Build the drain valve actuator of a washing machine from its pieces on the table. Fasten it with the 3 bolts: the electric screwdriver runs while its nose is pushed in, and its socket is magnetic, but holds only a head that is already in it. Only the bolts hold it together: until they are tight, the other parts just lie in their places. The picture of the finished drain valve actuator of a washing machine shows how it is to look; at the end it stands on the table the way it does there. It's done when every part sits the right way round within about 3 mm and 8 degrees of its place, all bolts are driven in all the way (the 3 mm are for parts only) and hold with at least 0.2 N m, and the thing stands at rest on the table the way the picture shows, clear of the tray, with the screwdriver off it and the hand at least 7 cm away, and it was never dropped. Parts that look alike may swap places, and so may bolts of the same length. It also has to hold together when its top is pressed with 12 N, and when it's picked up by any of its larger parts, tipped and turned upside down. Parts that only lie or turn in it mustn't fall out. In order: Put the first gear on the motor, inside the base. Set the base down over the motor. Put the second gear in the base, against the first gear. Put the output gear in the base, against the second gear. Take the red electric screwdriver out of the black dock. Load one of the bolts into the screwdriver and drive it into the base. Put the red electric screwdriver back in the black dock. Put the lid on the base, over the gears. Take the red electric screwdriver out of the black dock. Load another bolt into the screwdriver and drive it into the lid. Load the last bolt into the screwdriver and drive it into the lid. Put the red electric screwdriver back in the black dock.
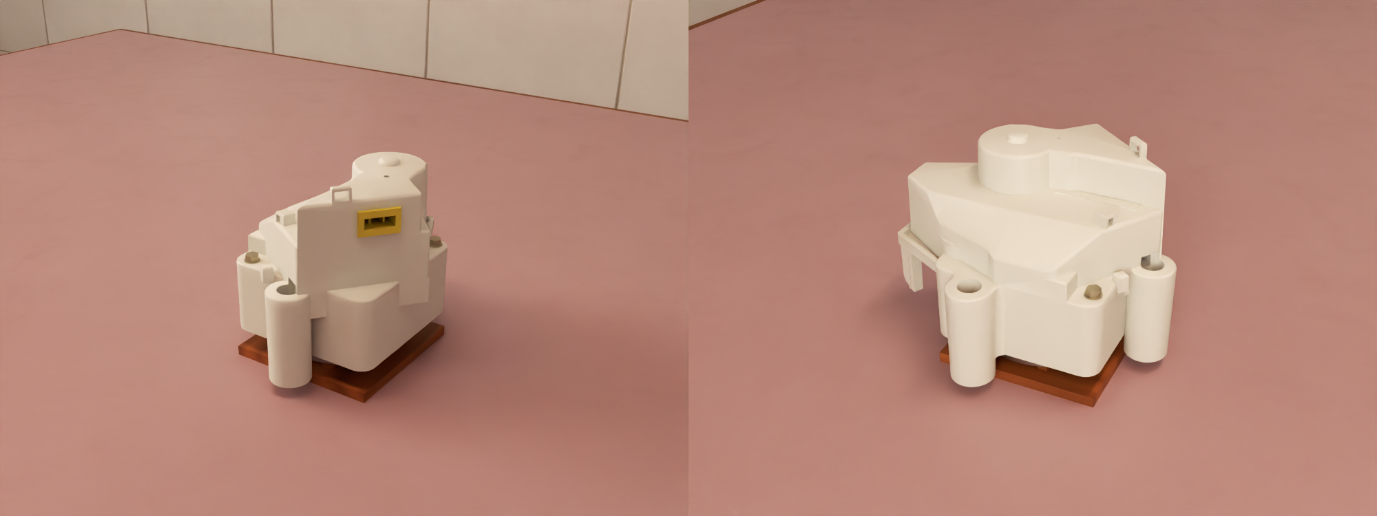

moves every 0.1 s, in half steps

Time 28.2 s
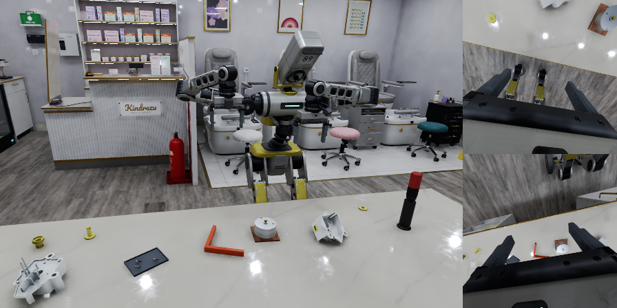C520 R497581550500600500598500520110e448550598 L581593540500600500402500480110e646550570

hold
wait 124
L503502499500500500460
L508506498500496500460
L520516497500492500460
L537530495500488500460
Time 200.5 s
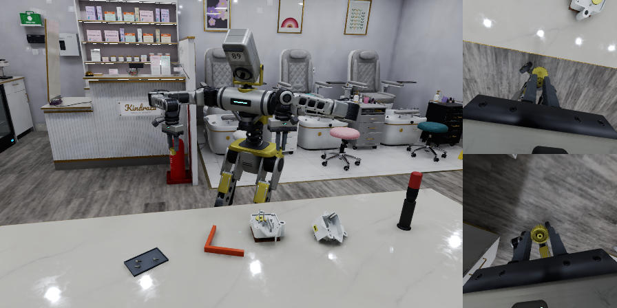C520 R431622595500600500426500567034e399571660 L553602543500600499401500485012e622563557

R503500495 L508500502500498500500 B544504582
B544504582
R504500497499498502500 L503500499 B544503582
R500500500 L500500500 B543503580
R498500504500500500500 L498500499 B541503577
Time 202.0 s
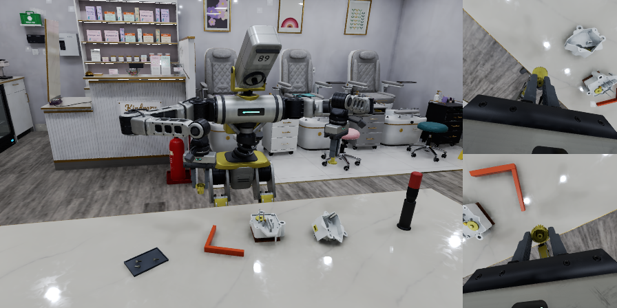C520 R474622493500600500400500507034e408570523 L603602526500600500431500428012e648563581

R476498510500508500500 L484498480500506500500 B506500510
R476498512500508500500 L484500480500508500500
R476500510500506500500 L484500483498508499500
R485500508500504500500 L489500487
R494500503 L495500493
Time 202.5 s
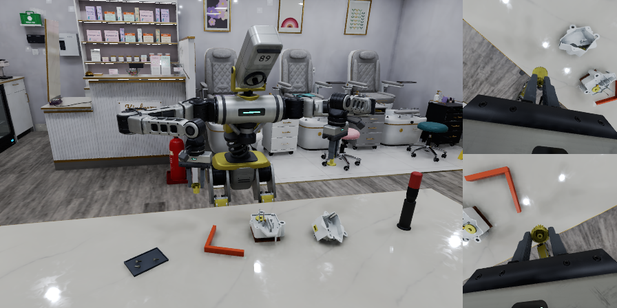C520 R470622495500600500401500512034e405570525 L600602521500600499428500431012e647562575

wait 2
R499500502
L498500499502502501500
hold
L500500500500500500500
L500500500
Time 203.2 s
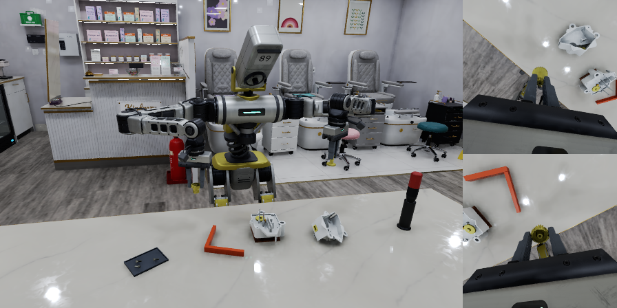C520 R470622495500600500401500512034e405570526 L600602521500600500428500431012e647562574

L500500500500500500500
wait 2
L498500499
L493502496500498500500
L482504491500492500500
L467510480500486500500
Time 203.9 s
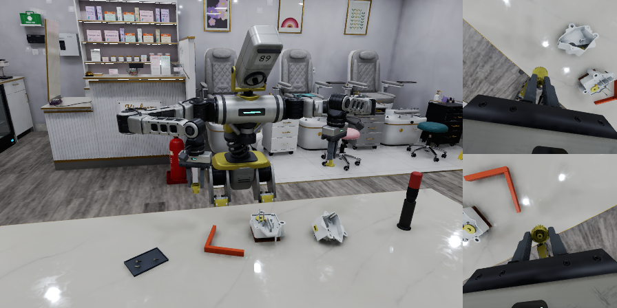C520 R470622495500600500401500512034e405570526 L598602520500600500429500429012e646562572

L450516471500480500500
L433522460500472500500
L421524453500466500500
L417524451499464502500
L416524449497464501500e448498420
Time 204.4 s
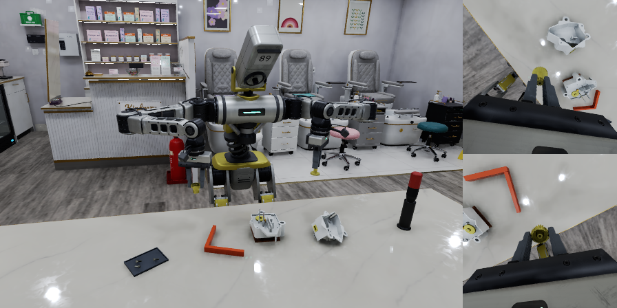C520 R470622495500600500401500512034e405570526 L579608509500600501451500413012e637562551

L416524449497466501500
L415522450500466500500
L417524451500464500500
L415524450499464502500
L415524450497464501500
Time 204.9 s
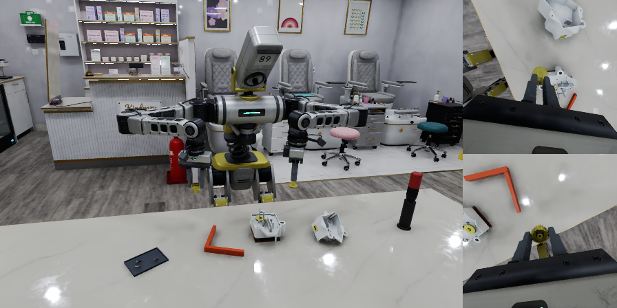C520 R470622495500600500401500512034e405570526 L556615496500600501482501402012e619563531

L417524451497464501500
L415524450499464502500
L415524450500466500500
L424522455500470500500
L438518463497474501500
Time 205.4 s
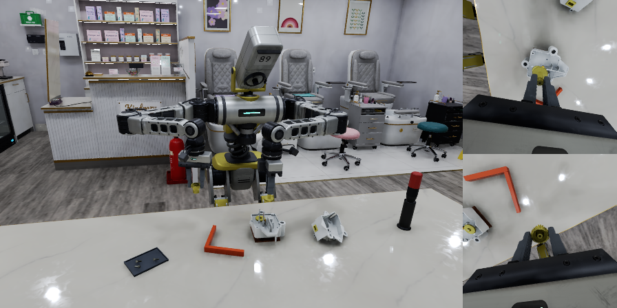C520 R470622495500600500401500512034e405570526 L533621483500600501515501401012e595566520

L458512473497482501500
L474508484497488501500
L489504492
hold
hold
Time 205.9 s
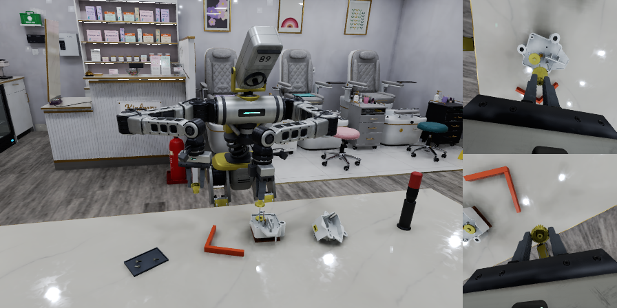C520 R470622495500600500401500512034e405570526 L527623479500600499525499403012e588567518

hold
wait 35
L500506500
L500514500
L500518500
L501514498
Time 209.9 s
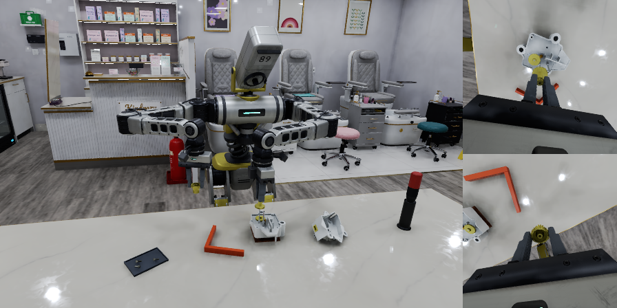C520 R470622495500600500401500512034e405570526 L527626479499600499525500403012e588569518

L503512499
L502510501
hold
L500502500
hold
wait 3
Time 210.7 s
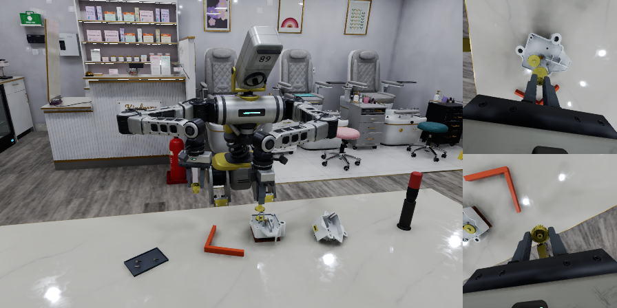C520 R470622495500600500401500512034e405570526 L527628479499600499525500403012e588570518

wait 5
L500506500
L500514500
L500526500
L500544500
L500542500
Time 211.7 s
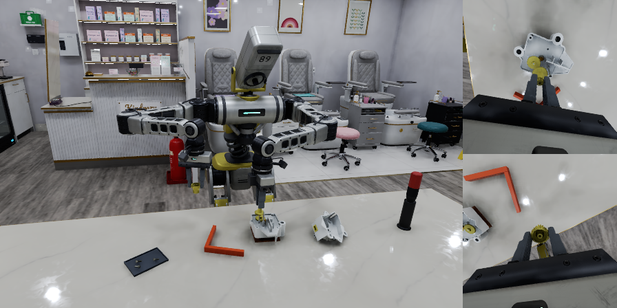C520 R470622495500600500401500512034e405570526 L527633479500600500525500403012e588572518

L500528500
L500518500
hold
L500502500
L500502500
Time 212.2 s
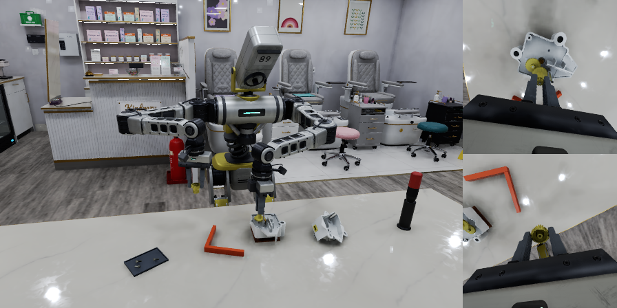C520 R470622495500600500401500512034e405570526 L527637479500600499525500403012e587575518

L499504497498500499500
L499506497497500501500
L499506497
L499506497
L499506497
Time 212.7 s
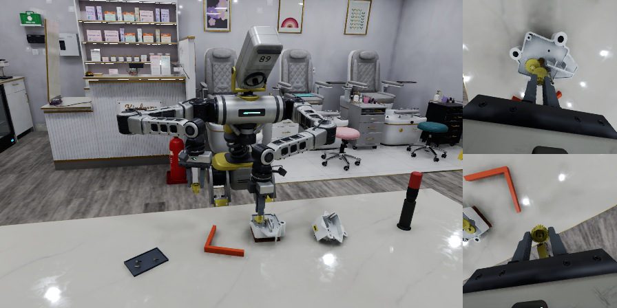C520 R470622495500600500401500512034e405570526 L527639479499600499525499403012e587575518

hold
hold
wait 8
L501494498500500500500
L500488500503500499500
L500488500
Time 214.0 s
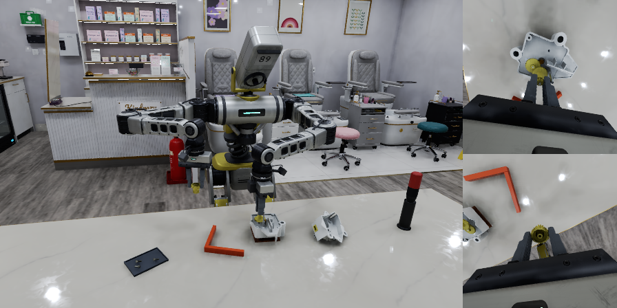C520 R470622495500600500401500512034e405570526 L527638479500600500525500403012e587575518

hold
L500498500500510500500
L500500500500522500500
L500500500500538500500
L500500500500552500500
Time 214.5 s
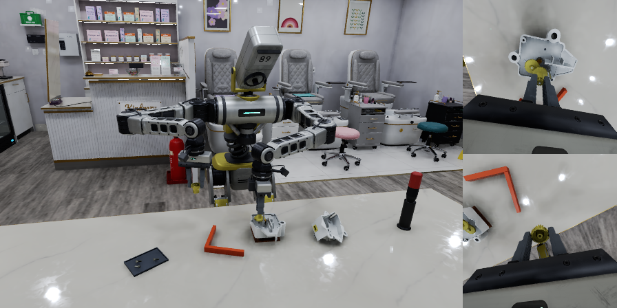C520 R470622495500600500401500512034e405570526 L527637479500600500503500400012e587575518

L500500500500546500500
L500500500500532500500
L500500500500516500500
L500500500500506500500
hold
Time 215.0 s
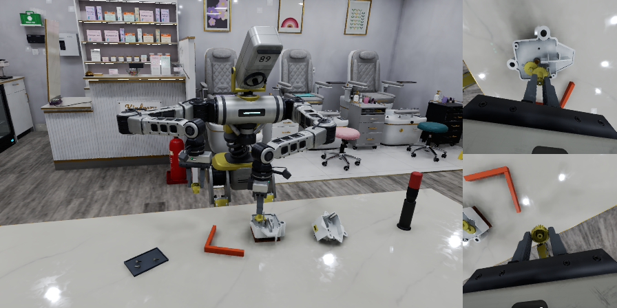C520 R470622495500600500401500512034e405570526 L527637479500600500482500402012e587574518

hold
L500502500
L500504500497500501500
L499504497
L499506497
L499506497
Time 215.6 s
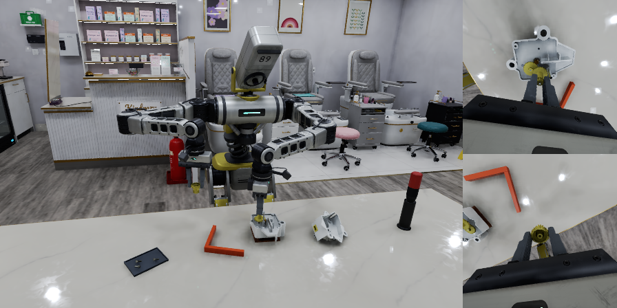C520 R470622495500600500401500512034e405570526 L527638479500600499482499402012e587575518

L499508497497498501500
hold
hold
hold
hold
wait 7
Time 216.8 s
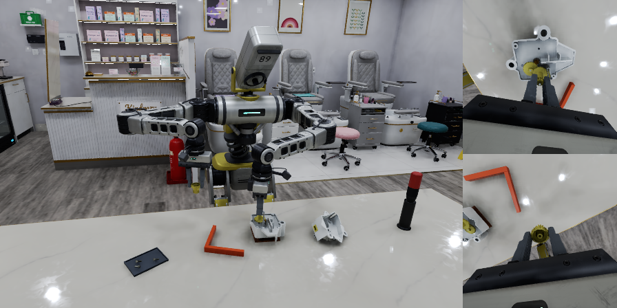C520 R470622495500600500401500512034e405570526 L527638479500600499483499402012e587575518

hold
L500500500500502500500
L500494500503502499500
L500492500
L500496500500498500500
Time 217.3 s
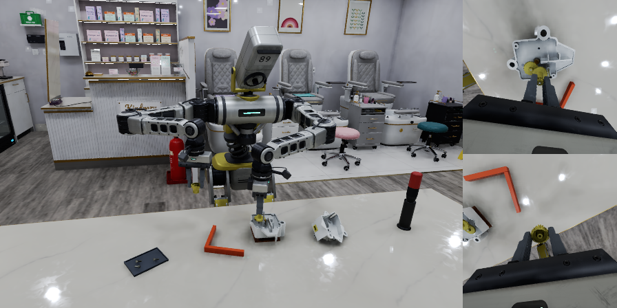C520 R470622495500600500401500512034e405570526 L527637479500600500482500402012e587574518

L500500500500488500500
L500500500500476500500
L500500500500460500500
L500500500500446500500
L500500500500438500500
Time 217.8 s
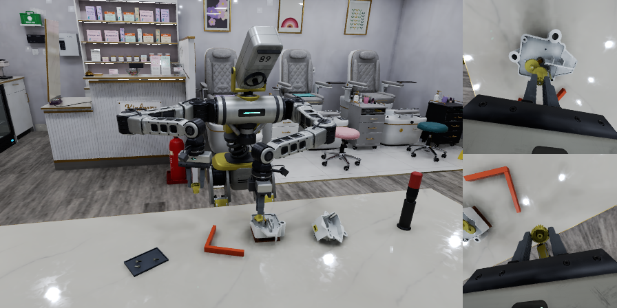C520 R470622495500600500401500512034e405570526 L527637479500600500517500401012e587575518

L500500500500436500500
L500500500500436500500
L500500500500434500500
L500500500500434500500
L500500500500436500500
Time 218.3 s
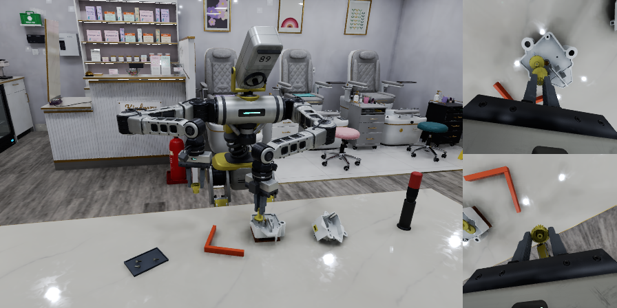C520 R470622495500600500401500512034e405570526 L527637479500600500571500430012e587575518

L502500501500436500500
L502500501500434500500
L500500500500434500500
L500500500500436500500
L500500500500436500500
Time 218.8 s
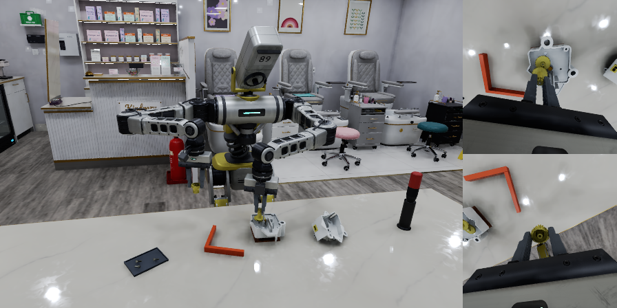C520 R470622495500600500401500512034e405570526 L527637479499600500599501484012e587576518

L500500500500434500500
L500500500500434500500
L500500500500436500500
L500500500500436500500
L500500500500434500500
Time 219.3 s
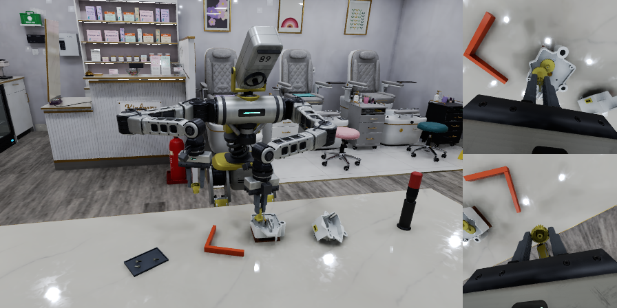C520 R470622495500600500401500512034e405570526 L527637479499600500592501538012e587576518

L500500500500434500500
L500500500501436498500
L500500500501436498500
L500500500500434500500
L502500501500436500500
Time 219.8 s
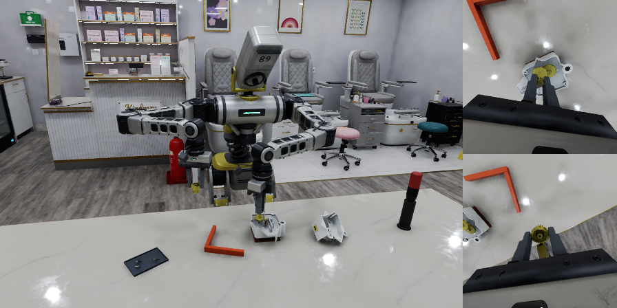C520 R470622495500600500401500512034e405570526 L527637479500600500547500588012e587577518

L502500501500440500500
L500500500500454500500
L500500500500470500500
L500500500500484500500
hold
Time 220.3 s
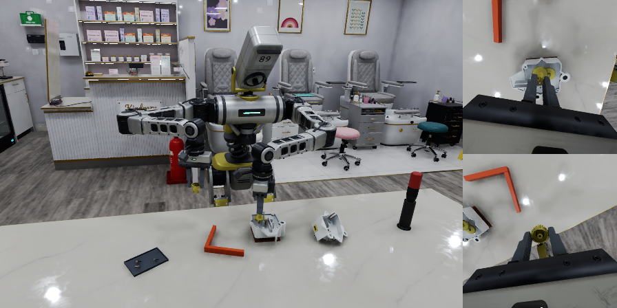C520 R470622495500600500401500512034e405570526 L527637479500600500518500598012e587577519

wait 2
L500502500
L501504498497500501500
L499506497
L499506497497500501500
L499506497
